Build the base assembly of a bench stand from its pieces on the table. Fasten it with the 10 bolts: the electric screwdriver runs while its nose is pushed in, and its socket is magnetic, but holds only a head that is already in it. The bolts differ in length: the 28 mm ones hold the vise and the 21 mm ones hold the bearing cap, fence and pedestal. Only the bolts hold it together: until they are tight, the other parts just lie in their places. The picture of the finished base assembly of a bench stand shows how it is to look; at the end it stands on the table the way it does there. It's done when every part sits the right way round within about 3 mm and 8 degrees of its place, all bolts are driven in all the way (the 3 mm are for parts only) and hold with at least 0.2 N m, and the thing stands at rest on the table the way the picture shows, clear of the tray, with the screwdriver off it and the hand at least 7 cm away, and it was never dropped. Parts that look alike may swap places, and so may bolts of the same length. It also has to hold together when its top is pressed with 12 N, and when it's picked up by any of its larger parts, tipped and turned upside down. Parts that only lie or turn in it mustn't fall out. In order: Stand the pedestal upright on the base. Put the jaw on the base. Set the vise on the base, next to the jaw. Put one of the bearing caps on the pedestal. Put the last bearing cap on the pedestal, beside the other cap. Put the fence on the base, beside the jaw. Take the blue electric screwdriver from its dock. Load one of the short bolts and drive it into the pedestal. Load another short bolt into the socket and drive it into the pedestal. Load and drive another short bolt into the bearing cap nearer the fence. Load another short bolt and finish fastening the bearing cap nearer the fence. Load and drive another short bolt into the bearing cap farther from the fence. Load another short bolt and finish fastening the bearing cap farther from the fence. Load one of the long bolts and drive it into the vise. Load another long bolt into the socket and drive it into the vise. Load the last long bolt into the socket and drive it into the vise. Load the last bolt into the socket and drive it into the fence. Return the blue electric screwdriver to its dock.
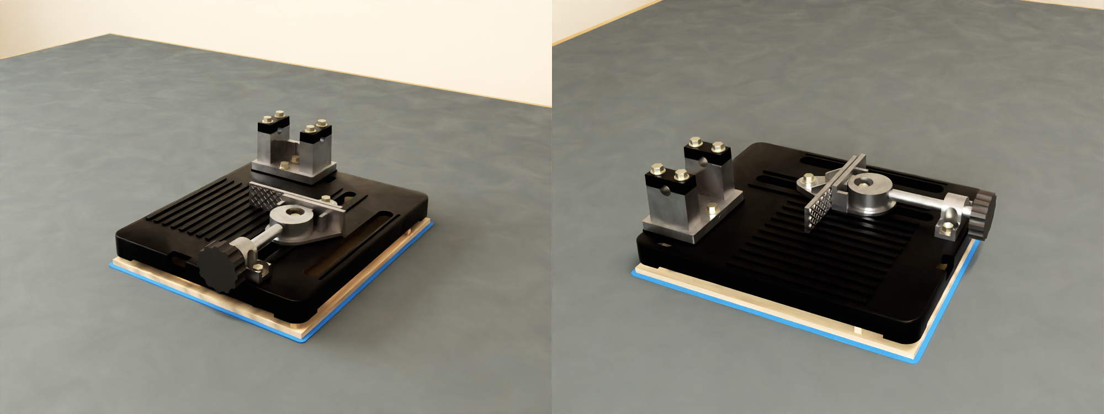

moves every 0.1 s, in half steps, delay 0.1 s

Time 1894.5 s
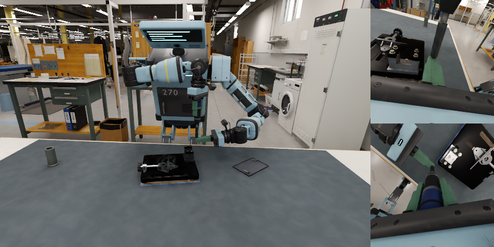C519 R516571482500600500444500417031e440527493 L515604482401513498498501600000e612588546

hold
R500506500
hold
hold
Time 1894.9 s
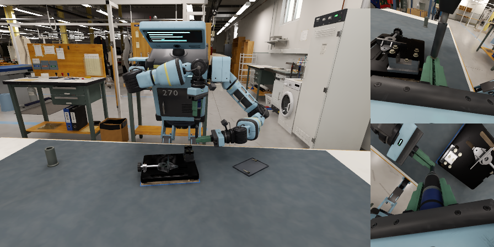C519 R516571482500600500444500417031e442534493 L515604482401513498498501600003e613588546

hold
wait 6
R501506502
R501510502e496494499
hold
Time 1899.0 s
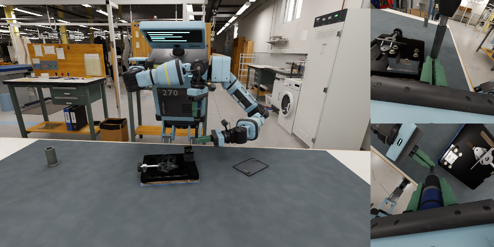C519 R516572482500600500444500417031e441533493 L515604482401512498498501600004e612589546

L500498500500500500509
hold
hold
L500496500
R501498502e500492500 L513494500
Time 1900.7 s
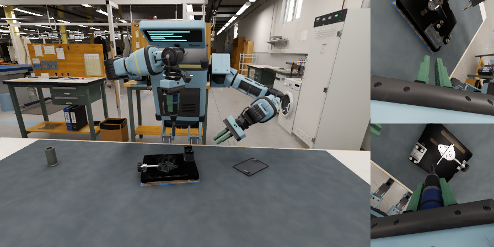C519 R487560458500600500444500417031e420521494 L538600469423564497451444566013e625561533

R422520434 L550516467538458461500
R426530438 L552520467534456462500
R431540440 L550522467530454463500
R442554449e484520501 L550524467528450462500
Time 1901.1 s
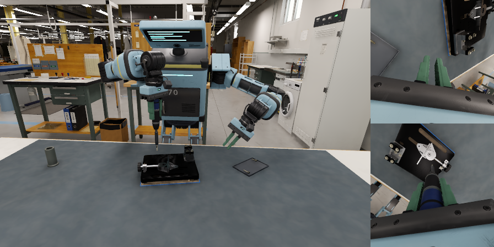C519 R470565444500600501444501417031e413524494 L549604461445583498420448530013e623557526

R454564462 L550526467523450461500
R472558479 L551530469519448462500
R491542490 L548530468516446464500
R499526498 L544536473514448464500
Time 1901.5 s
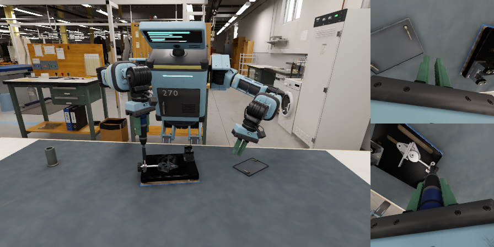C519 R459577435500600500444500417031e410530494 L560610454471596498405471488013e619557520

L539540477508452466500
R501498502 L531540484504462472500
L520534490502474480500
L511522494501486489500
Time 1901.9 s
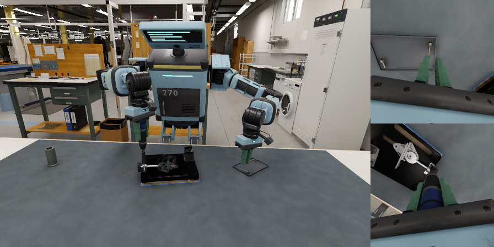C519 R459581435500600500444500417031e410532494 L569618449495600499411495454013e613559514

hold
hold
L501500502500500500500
hold
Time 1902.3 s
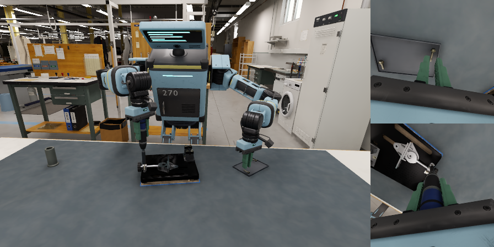C519 R459581435500600500444500417031e410532494 L570621448500600499414499449013e612560513

L500500500
hold
hold
hold
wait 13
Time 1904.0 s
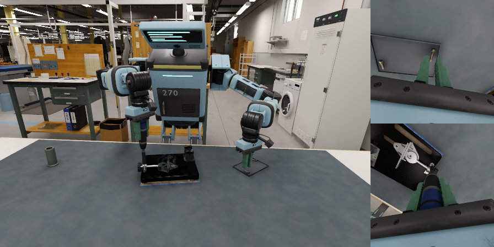C519 R459581435500600500444500417031e410532494 L570621448500600499414499449013e612560513

hold
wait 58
R500500500
R500502500
R501504502
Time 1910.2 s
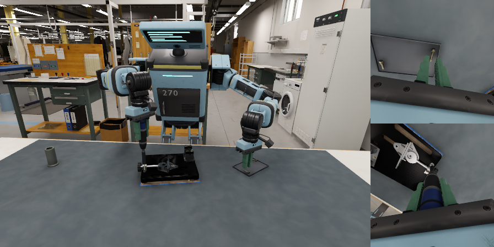C519 R459581435500600500444500417031e410532494 L570621448500600499414499449013e612560513

R501506502
R500506500
R500504500
R500502500
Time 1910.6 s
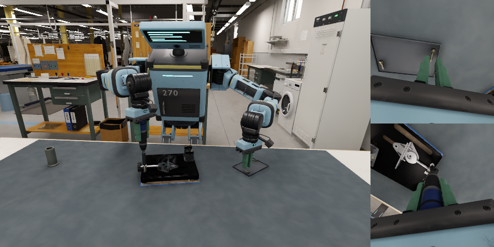C519 R459583435500600500444500417031e410533494 L570621448500600499414499449013e612560513

R500502500
R500504500
R500504500
R500504500
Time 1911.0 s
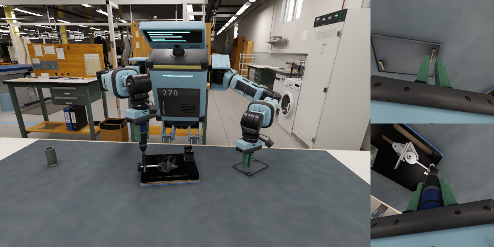C519 R459584435500600500444500417031e410533494 L570621448500600499414499449013e612560513

R500506500
R500508500
R500508500
R500506500
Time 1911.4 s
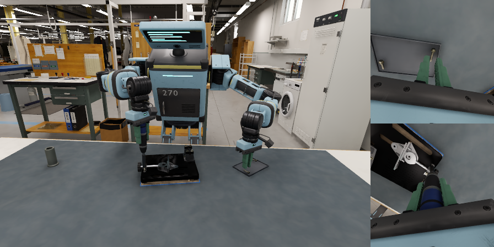C519 R459585435500600500444500417031e410534494 L570621448500600499414499449013e612560513

R500508500
R500508500
R500506500
R500504500
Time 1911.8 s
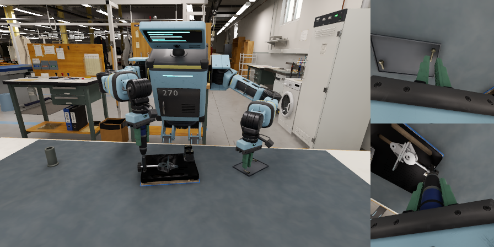C519 R459587435500600500444500417031e410535494 L570621448500600499414499449013e612560513

R500504500
R500504500
R500502500
R500504500
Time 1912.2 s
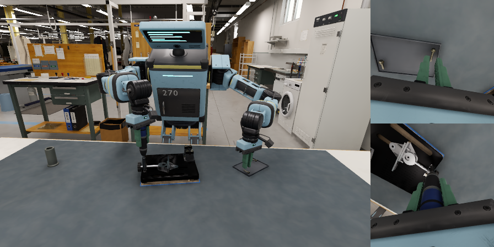C519 R459588435500600500444500417031e410536494 L570621448500600499414499449013e612560513

R500498500
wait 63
R500502500
R500510500
R500518500
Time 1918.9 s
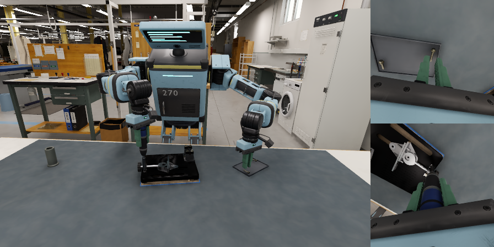C519 R459588435500600500444500417031e410536495 L570621448500600499414499449013e612560513

R500518500
R500514500
R500514500
hold
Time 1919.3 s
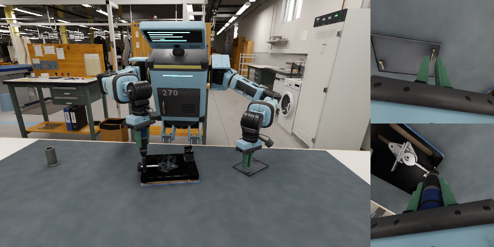C519 R459589435500600500444500417031e410536495 L570621448500600499414499449013e612560513

hold
hold
hold
hold
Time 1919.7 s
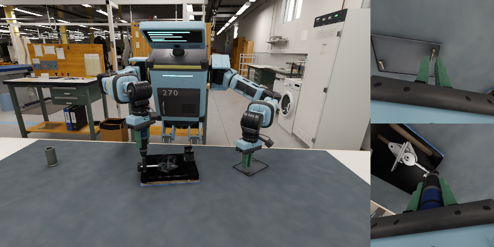C519 R459590435500600500444500417031e410537495 L570621448500600499414499449013e612560513

Re503536503
hold
hold
hold
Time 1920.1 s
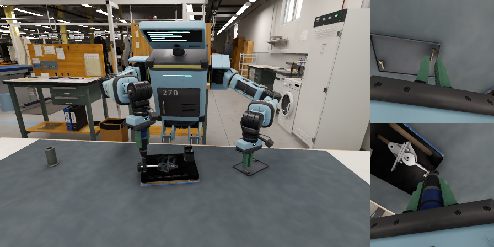C519 R459590435500600500444500417031e411540495 L570621448500600499414499449013e612559513

hold
hold
L499508498
L501520497500502500500
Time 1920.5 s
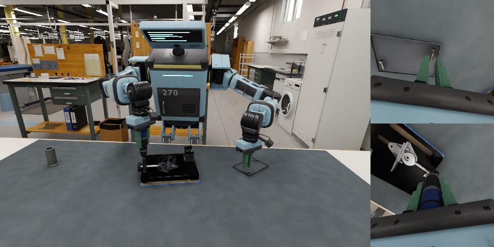C519 R459590435500600500444500417031e411540495 L570621448500600499414499449013e612559513

R500512500 L502526499
L502522499
L503514501
L505506503
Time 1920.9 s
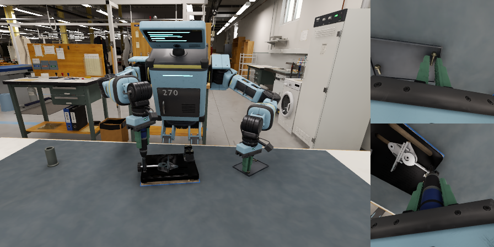C519 R459590435500600500444500417031e411541495 L571626448500600499414499449013e611561513

L505502503
L505502503
R500512500 L503504501
L502506499
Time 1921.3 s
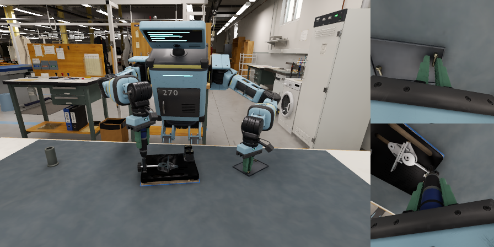C519 R459590435500600500444500417031e411541495 L572626449500600499414499449013e612561514

L499508498
L500506500
L500504500
R500512500
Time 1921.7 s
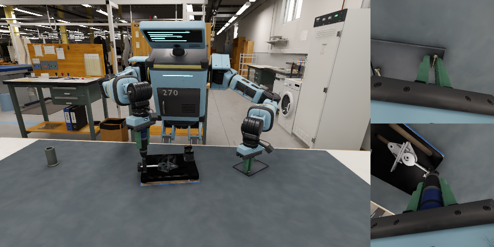C519 R459590435500600500444500417031e411541495 L572627449500600499414499449013e612562514

hold
hold
hold
Le495522504
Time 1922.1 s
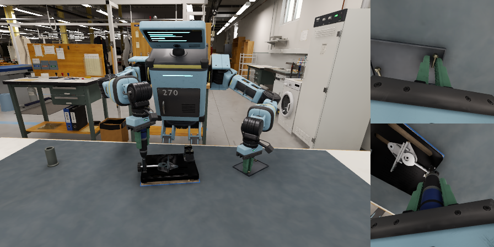C519 R459591435500600500444500417031e411541495 L572627449500600499414499449013e612562514

R500512500
hold
hold
L499502498500500500487
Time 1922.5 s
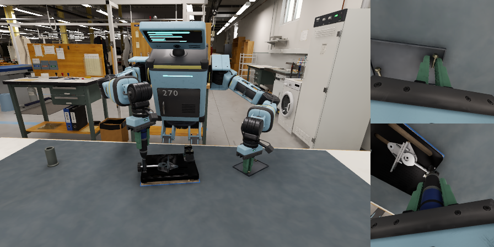C519 R459591435500600500444500417031e411541495 L572627449500600499414499449013e611564515

hold
hold
R500512500
hold
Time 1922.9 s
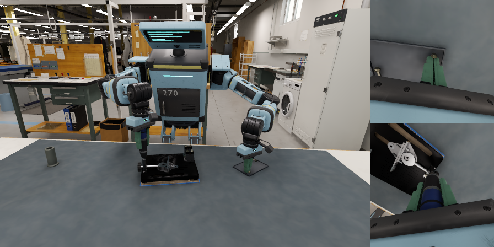C519 R459591435500600500444500417031e411541495 L572627449499600499414499449002e611564515

L502494499
L502480499
L500470500
L500470500
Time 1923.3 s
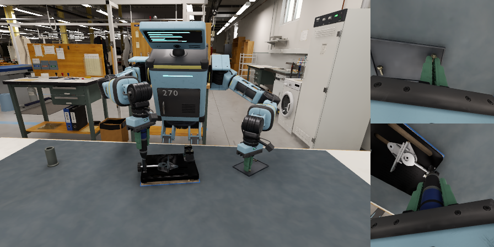C519 R459591435500600500444500417031e411541495 L572625449500600499414499449004e612564515

L499480498
hold
hold
hold
R500512500 L500500500e496510501
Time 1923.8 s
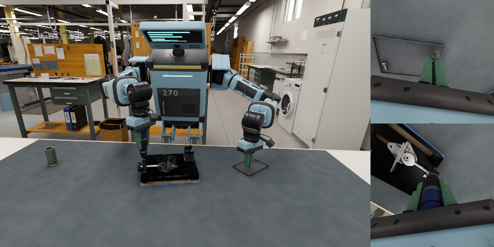C519 R459591435500600500444500417031e411541495 L572621449500600499414499449004e612562515

hold
hold
hold
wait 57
R500506500 L496494501501506502500
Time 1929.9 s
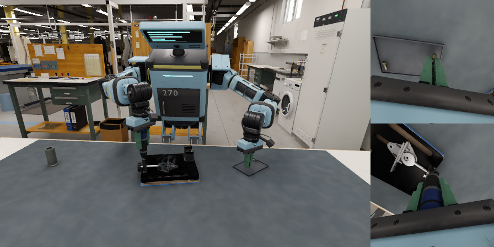C519 R459591435500600500444500417031e411541495 L572621449500600499414499449004e612563515

R500496500 L491480505499514509500
R500484500 L480470510497526518500
R500472500 L469470516496538527500
R511448507 L461472523491546532500
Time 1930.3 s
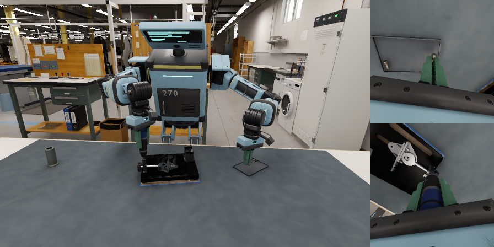C519 R459590435500600500444500417031e410541495 L570617450493600499409493459004e614562517

R523430520 L459474528488548535500
R545428536e511464496 L455478529484550536500
R563436547 L450482528482550537500
R574448554 L451486530478548536500
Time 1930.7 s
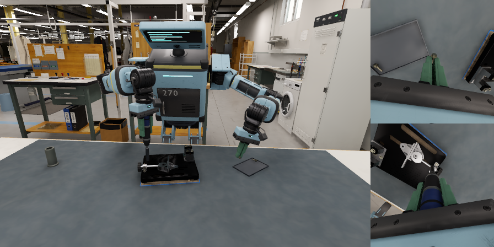C519 R464577439500600500444500417031e411535494 L561612456468595497405468495004e619561522

R578456561e530476495 L449488531476548537500
R579462563e530462497 L449488531472546536500
R581468564 L447488532470544537500
R582472566e543472497 L449488531465540536500
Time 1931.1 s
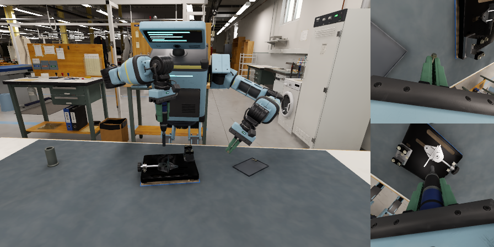C519 R481567452500600500444500417031e418529493 L549609462443582497422447535004e622563529

R582478566e546462500 L449492531463538537500
R584482566 L450492533459536536500
R584486566 L449490531457532537500
R581500564e559494502 L448494533457530537500
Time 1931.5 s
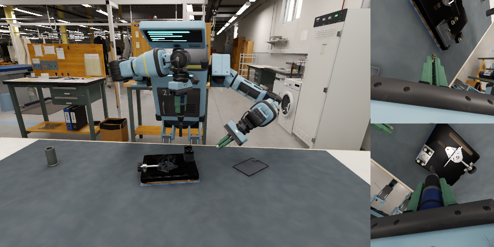C519 R499562466500600500444500417031e428522493 L539606469423563497452445568004e623567535

R578510559 L447490532453528536500
R561520548 L449492531450524535500
R539522530 L450490528450520535500
R519520515 L450494527452518534500
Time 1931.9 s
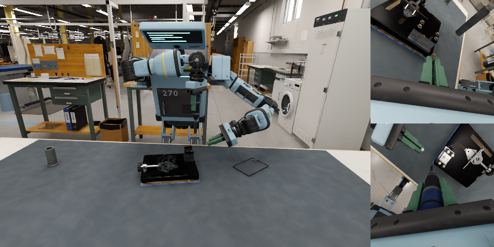C519 R515564478500600500444500417031e440522494 L528605476408540496481464591004e621577542

L450496522454514534500
L459496517460510527500
L468498512473506519500
L481500506484502509500
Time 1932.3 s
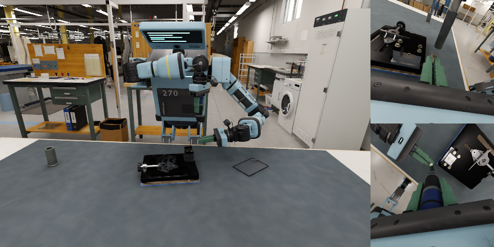C519 R518567480500600500444500417031e442523494 L518603481401516497496494600004e612590548

hold
L498500501498500501500
hold
hold
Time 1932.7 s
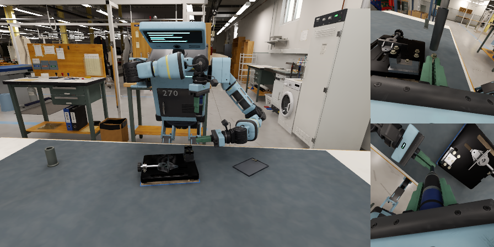C519 R517567480500600500444500417031e442523494 L515604481401511497497501600004e610593549

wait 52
R497504503
R494510506
R492512507
R493508504 L501498502
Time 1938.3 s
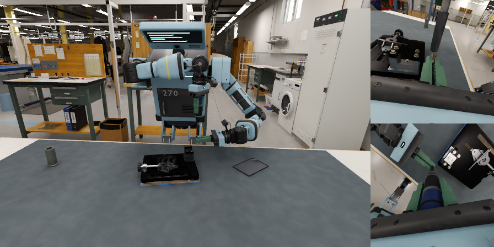C519 R517568481500600500444500417031e441524493 L515604481401511497497501600004e610593549

R497506503
R500506500
R500506500
R500508500
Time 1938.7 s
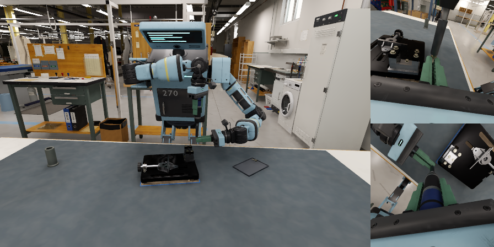C519 R516570481500600500444500417031e440525493 L515603482401511497497501600004e610593549

R500510500
R500512500
R500510500
R500508500
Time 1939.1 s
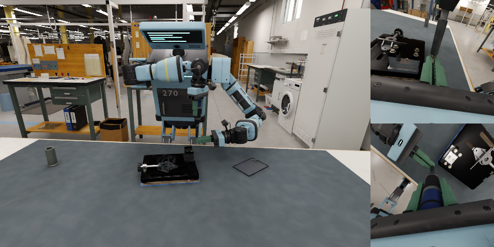C519 R516571481500600500444500417031e440526493 L515604482401512497497501600004e610593549

hold
hold
hold
hold
